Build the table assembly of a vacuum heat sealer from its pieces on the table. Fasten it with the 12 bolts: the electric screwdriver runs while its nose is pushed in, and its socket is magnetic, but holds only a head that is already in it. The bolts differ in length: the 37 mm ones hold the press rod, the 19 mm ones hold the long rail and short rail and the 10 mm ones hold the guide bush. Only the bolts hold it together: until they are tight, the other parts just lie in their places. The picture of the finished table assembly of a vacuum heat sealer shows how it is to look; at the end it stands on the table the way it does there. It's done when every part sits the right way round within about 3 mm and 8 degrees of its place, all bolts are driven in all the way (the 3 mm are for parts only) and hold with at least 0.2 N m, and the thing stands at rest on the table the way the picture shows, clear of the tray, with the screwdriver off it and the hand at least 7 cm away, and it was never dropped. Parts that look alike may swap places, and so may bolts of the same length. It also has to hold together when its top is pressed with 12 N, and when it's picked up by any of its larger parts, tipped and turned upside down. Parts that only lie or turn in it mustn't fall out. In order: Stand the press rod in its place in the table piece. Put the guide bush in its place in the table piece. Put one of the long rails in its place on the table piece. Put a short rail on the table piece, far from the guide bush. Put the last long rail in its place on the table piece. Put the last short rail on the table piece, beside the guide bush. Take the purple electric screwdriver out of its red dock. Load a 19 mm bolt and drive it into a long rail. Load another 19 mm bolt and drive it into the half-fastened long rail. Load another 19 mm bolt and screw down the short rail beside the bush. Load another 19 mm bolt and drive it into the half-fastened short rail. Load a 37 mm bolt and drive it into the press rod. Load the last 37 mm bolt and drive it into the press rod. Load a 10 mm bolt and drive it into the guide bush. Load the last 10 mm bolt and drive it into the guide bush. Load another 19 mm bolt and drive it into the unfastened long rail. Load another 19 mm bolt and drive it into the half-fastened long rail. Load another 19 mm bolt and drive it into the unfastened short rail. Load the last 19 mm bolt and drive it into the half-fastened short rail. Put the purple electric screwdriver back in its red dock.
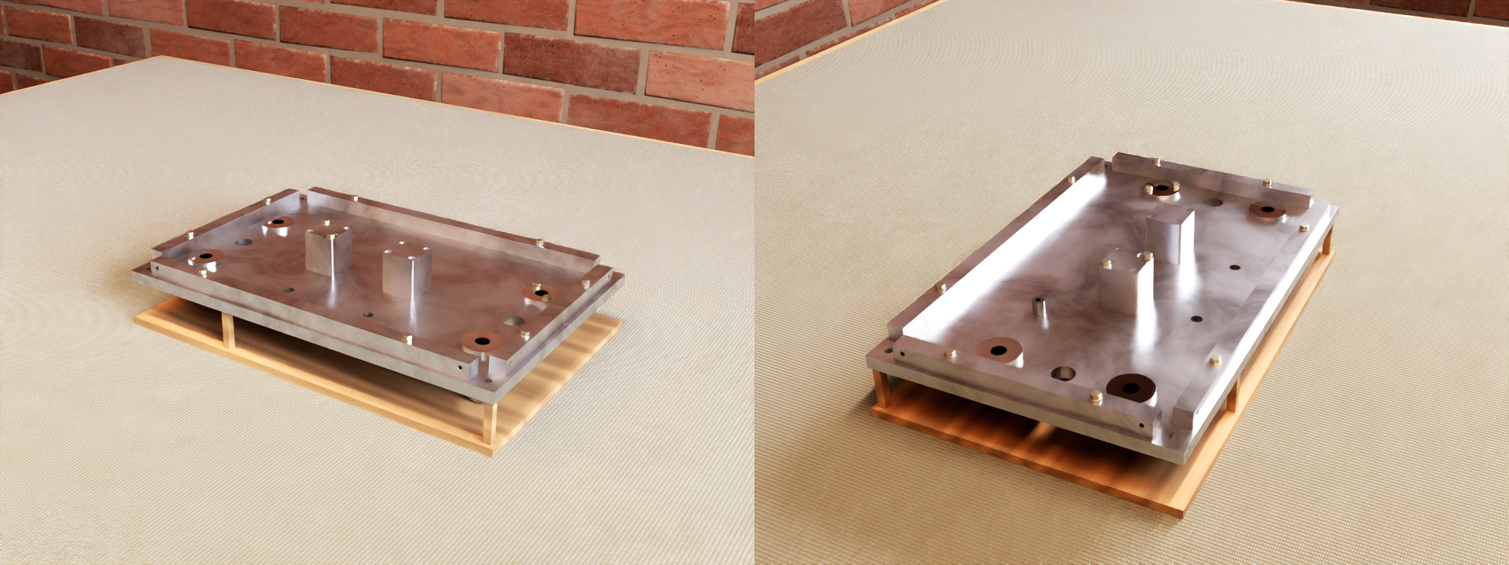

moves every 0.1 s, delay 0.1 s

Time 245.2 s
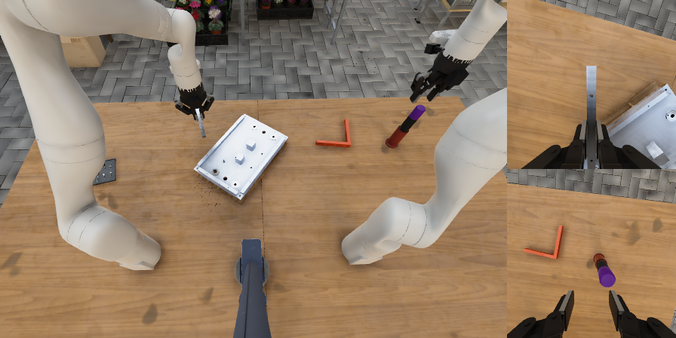C560 R632639393499600500600501509049e595533329 L456665397500600500594500535010e438540336

R516500503500506499500 L550497506500483500500
R507500502 L551503508500483500500
R502500501500501499500 L552509509500483500500
L553512510500482500500
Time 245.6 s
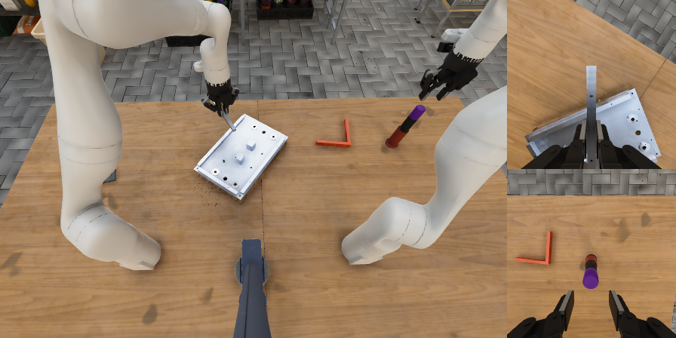C560 R636639394500600500600500503049e596534331 L478666401500600500582500558010e452546339

L554512508500482500500
L552512507500483500500
L549512507501484499500
L542516506501486499500
